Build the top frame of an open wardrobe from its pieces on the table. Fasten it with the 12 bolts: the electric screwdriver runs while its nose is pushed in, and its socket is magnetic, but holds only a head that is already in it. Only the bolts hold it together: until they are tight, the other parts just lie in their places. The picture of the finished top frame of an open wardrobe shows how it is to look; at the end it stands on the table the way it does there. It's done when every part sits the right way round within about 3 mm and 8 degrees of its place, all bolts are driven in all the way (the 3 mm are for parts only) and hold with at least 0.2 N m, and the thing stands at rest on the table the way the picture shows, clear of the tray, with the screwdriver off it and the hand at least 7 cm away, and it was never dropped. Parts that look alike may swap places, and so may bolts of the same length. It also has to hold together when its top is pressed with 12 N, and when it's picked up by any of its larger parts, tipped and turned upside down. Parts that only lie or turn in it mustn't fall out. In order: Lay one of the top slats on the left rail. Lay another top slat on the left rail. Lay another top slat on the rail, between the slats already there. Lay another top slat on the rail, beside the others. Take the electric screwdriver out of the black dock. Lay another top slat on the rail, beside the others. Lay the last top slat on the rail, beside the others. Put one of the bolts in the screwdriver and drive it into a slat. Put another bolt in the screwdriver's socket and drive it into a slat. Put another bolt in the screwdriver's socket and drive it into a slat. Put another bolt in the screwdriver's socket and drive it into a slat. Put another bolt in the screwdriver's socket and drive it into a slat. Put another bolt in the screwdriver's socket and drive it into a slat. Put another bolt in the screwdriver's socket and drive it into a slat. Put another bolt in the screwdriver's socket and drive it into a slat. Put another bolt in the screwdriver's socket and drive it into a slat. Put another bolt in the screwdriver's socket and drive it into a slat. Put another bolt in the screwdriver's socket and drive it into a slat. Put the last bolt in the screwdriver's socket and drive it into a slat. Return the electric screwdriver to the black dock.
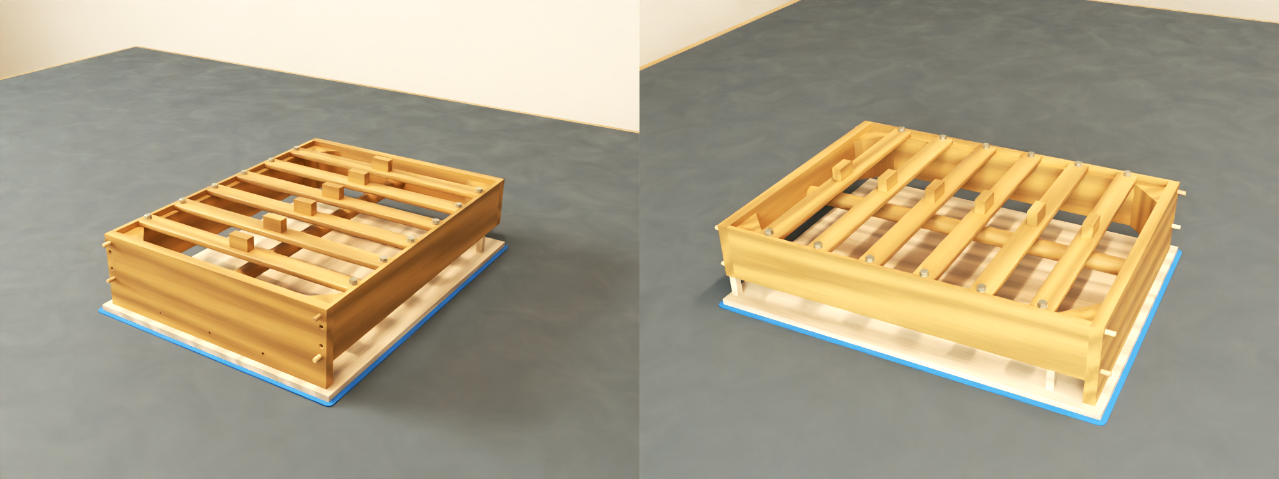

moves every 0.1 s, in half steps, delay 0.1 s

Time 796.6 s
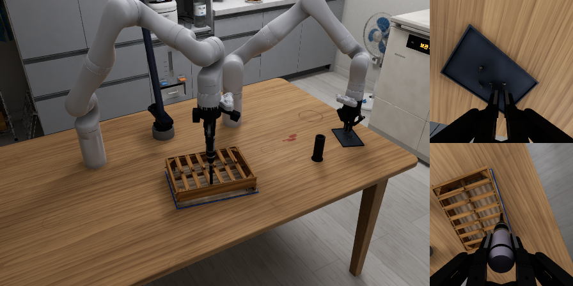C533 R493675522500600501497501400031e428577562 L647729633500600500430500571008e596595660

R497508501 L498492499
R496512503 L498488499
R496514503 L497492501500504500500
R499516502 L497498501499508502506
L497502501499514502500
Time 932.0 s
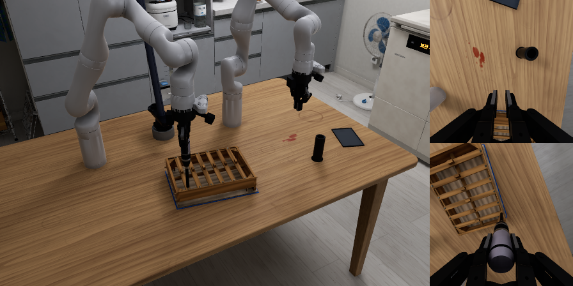C533 R473674516499600501497501400031e418571567 L580681598500600500537500407014e530561644

hold
hold
hold
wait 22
R500500500
R500502500
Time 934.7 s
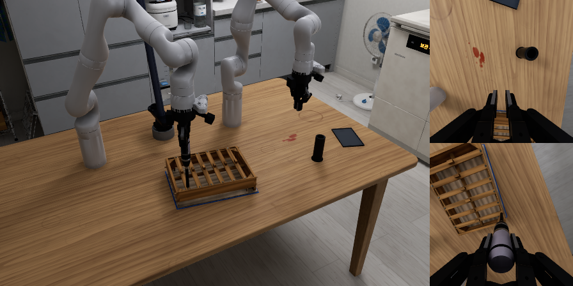C533 R473674516499600501497500400031e418571567 L580681598500600500537500407014e530561644

R500504500
R500504500
R500504500
R500504500
hold
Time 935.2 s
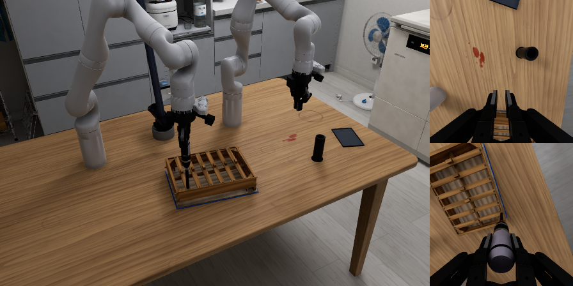C533 R473675516499600501497501400031e418571567 L580681598500600500537500407014e530561644

hold
hold
hold
hold
hold
